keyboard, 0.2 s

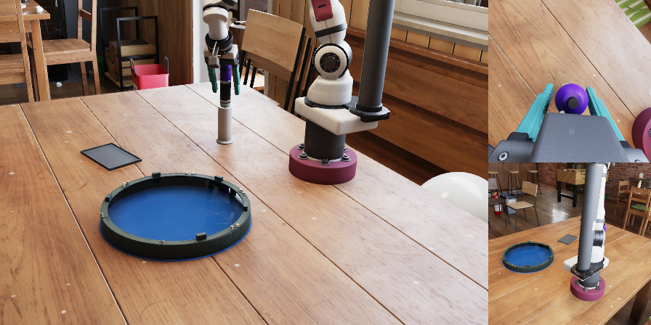R -37 430 1451, 11 91 40, 97 0 -26, 52. Camera 585, 1 41 91, 100 -3 0

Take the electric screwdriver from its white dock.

> d1 w3
